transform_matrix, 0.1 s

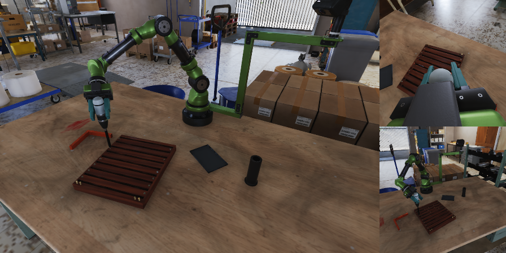R 476 -152 209, 57 58 -58, 71 -71 0, 41. Camera 871 459 586, -72 -42 -54, -51 86 1
matrix: 0.410 0.709 0.574 0.476 0.411 -0.706 0.577 -0.152 0.814 -0.001 -0.580 0.209; gripper: 0.041

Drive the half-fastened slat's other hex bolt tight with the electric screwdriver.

matrix: 0.411 0.709 0.573 0.476 0.413 -0.705 0.576 -0.152 0.813 0.000 -0.582 0.207; gripper: 0.032
